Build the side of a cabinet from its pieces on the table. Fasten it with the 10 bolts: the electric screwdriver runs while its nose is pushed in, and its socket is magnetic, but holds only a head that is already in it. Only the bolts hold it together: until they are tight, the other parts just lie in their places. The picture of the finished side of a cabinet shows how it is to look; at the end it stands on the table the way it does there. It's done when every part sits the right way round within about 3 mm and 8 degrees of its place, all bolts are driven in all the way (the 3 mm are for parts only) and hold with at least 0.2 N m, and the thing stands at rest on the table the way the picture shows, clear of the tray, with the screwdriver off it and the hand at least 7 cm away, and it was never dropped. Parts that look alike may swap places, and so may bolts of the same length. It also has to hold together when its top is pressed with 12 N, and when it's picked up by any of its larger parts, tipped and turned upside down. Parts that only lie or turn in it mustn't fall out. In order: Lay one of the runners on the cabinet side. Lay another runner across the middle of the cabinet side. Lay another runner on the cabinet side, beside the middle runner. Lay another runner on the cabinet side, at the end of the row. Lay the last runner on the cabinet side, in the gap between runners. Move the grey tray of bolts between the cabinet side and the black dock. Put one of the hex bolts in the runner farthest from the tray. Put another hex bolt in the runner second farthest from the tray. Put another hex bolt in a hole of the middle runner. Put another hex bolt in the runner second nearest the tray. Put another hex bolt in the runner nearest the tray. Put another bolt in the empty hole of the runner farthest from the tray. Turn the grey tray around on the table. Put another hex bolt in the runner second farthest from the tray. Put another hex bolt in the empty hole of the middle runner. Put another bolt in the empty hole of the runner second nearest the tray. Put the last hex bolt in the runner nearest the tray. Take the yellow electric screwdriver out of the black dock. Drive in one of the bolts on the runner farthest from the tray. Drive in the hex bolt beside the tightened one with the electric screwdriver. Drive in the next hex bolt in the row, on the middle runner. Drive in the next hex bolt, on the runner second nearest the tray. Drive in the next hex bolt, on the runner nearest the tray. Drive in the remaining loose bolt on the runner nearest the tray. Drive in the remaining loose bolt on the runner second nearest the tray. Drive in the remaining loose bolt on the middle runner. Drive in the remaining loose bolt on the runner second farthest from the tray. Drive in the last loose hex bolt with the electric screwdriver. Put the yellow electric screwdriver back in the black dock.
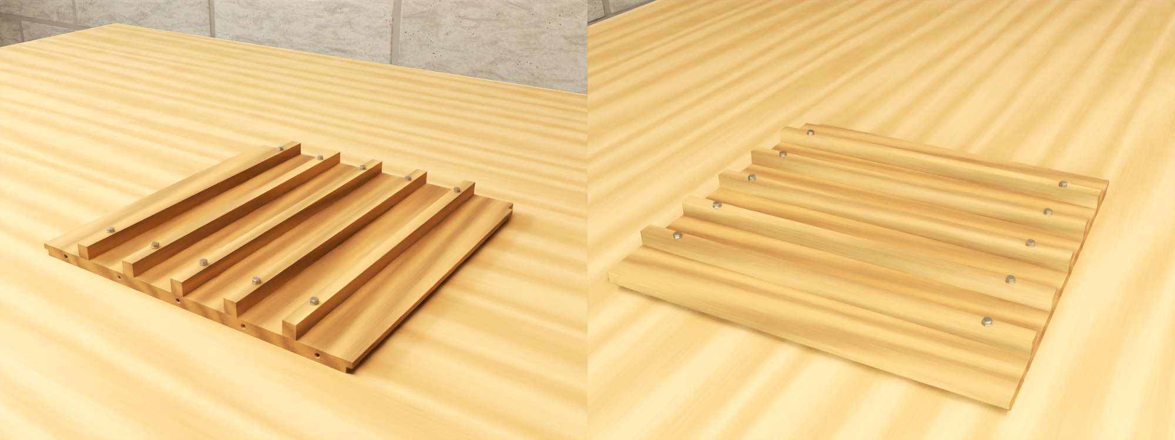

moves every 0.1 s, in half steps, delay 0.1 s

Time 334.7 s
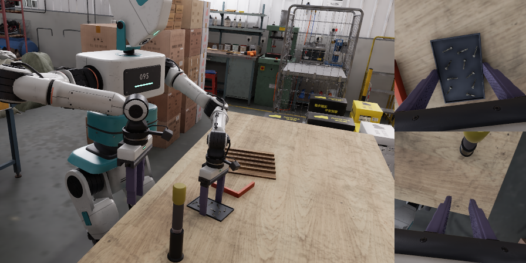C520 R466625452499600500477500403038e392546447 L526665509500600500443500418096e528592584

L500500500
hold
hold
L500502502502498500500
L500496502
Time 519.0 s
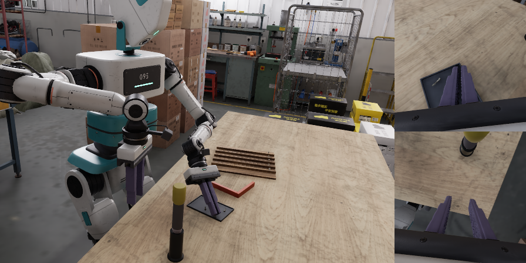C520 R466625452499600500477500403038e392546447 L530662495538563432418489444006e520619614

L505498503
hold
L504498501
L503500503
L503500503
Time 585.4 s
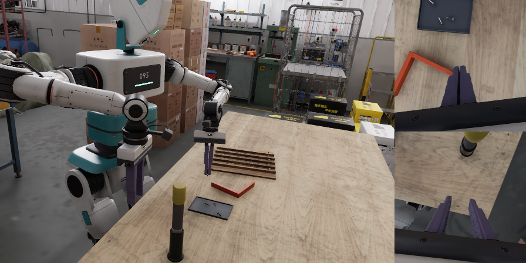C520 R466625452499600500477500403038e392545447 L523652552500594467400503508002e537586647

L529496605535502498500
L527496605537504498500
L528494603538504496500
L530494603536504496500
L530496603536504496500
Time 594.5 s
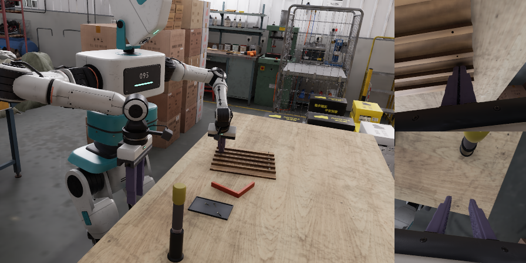C520 R466625452499600500477500403038e392545447 L543660629509586549402500518002e531575666

hold
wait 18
L500500500500500500514
L500500500500500500511
hold
hold
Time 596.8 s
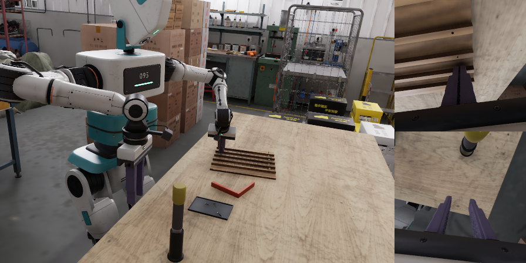C520 R466625452499600500477500403038e392545447 L543660629509586549402500518002e531575666

hold
hold
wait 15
L500498500
L499490496
L498480489
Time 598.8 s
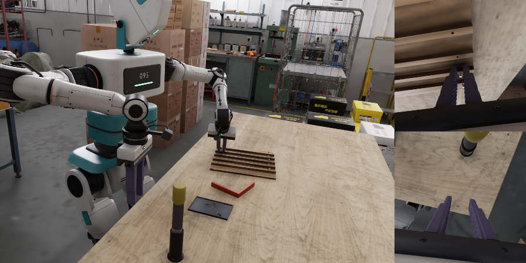C520 R466625452499600500477500403038e392545447 L543660629509586549402500518013e531575666

L496474481498498500500
L494470472495496497500
L493472457491492496500
L490478444485488494500
L485486431478484491500
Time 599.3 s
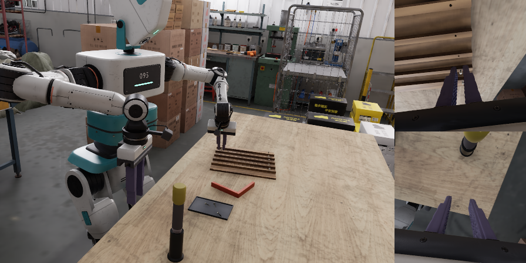C520 R466625452499600500477500403038e392545447 L542653623509588546401503515013e532574664

L485492421474482490500e513498480
L484496416472482489500
L486496417472480487500
L484496416472480489500
L484496416470480489500
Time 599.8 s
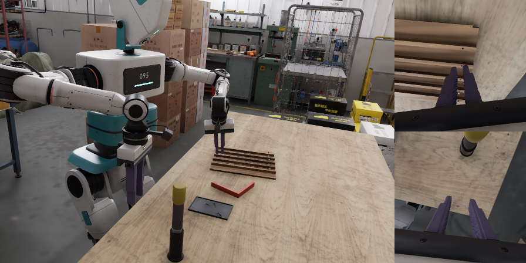C520 R466625452499600500477500403038e392546447 L538651601513596526401515496013e535575658

L486496417470480489500
L489496415470480489500
L490498411470480489500
L487500413472480487500
L485500414472482487500e509522453
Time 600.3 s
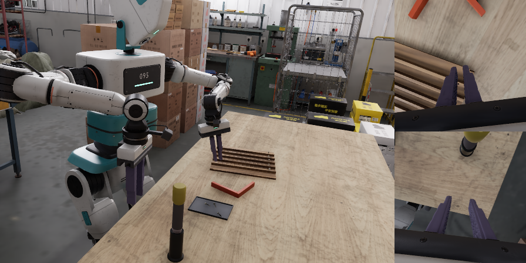C520 R466625452499600500477500403038e392546447 L535650578521598502406521472013e538580650

L485498414470482489500
L486498417470480489500
L486500417470480489500
L487502415470480487500
L487502415472480487500
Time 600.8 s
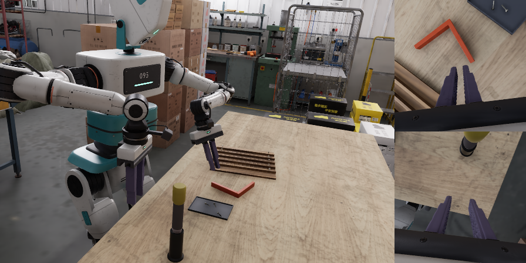C520 R466625452499600500477500403038e392545447 L531649555534592481416520449013e539588636

L488502417472482487500e490536438
L488502419470482487500
L488500419470480489500
L488500419470480489500
L487502421472482487500e472534436
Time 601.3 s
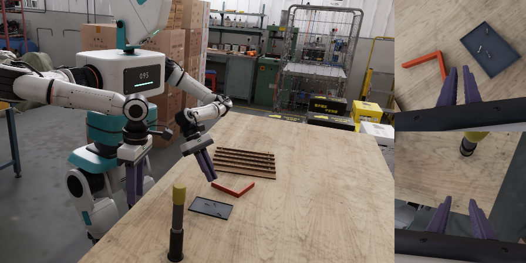C520 R466625452499600500477500403038e392545447 L527650532549580465430512430013e535599618

L488506427474482488500
L489512440478486491500
L492522455483490494500
L496532472489494495500
L497538487493496496500e485514494
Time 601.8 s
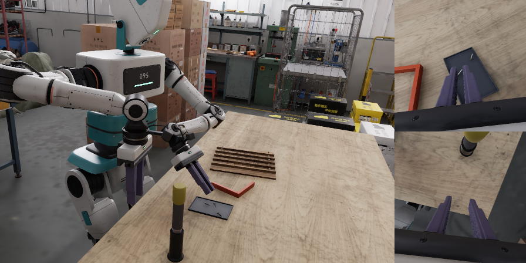C520 R466625452499600500477500403038e392546447 L525653514562566458443501418013e527608603

L499532498
L500522502
hold
hold
hold
